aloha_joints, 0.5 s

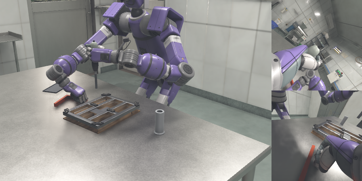R joints 82 13 -50 53 82 -97 -77, 493 -55 -5, -25 -10 -96, -37 93 0, 0, tips 18 39 105, 19 52 107, 7 43 72, -10 41 64. L joints 55 44 -19 111 112 -35 39, 519 80 324, -13 -99 5, -99 13 -4, 0, tips 35 -65 102, 20 -39 66, 5 -38 66, -10 -36 60. Torso joints 385. Base. Camera 1364 1209 636, -67 -65 -35, -69 72 -1
[0.968, 0.774, -0.337, 1.936, 1.957, -0.616, 0.686, 0.00, 0.035, -0.065, 0.102, 0.020, -0.039, 0.066, 0.005, -0.038, 0.066, -0.010, -0.036, 0.060, 1.426, 0.226, -0.867, 0.922, 1.436, -1.701, -1.347, 0.00, 0.018, 0.039, 0.105, 0.019, 0.052, 0.107, 0.007, 0.043, 0.072, -0.010, 0.041, 0.064, 0.385, 0.000, 0.000, 0.000]

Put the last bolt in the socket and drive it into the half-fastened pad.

[0.983, 0.775, -0.355, 1.947, 1.939, -0.606, 0.711, 0.00, 0.035, -0.066, 0.102, 0.021, -0.047, 0.058, 0.005, -0.047, 0.059, -0.011, -0.044, 0.054, 1.429, 0.235, -0.858, 0.950, 1.444, -1.715, -1.322, 0.00, 0.018, 0.040, 0.106, 0.019, 0.052, 0.107, 0.007, 0.043, 0.071, -0.010, 0.041, 0.063, 0.385, 0.000, 0.000, 0.000]
